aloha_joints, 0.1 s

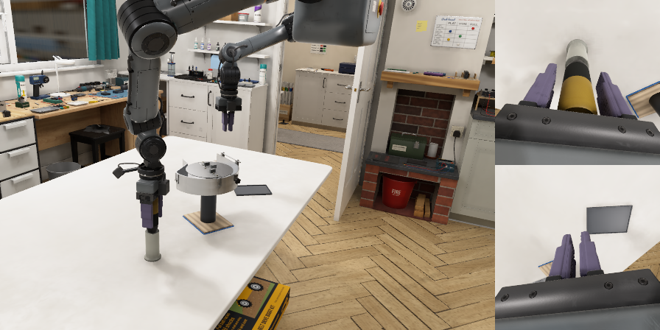R joints 61 47 -90 88 -68 -19 -6, 450 -288 252, 0 0 -100, -72 -70 0, 13. L joints 63 41 -121 82 -39 -13 -35, 384 300 126, -1 0 -100, 25 -97 0, 58. Torso joints 687. Base. Camera -238 1133 652, 36 -87 -33, -91 -40 6
[1.107, 0.712, -2.120, 1.431, -0.686, -0.229, -0.606, 0.62, 1.065, 0.818, -1.570, 1.544, -1.179, -0.327, -0.108, 0.13, 0.687, 0.000, 0.000, 0.000]

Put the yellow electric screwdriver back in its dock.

[1.121, 0.727, -2.117, 1.459, -0.700, -0.236, -0.600, 0.62, 1.065, 0.817, -1.570, 1.544, -1.179, -0.327, -0.107, 0.13, 0.687, 0.000, 0.000, 0.000]
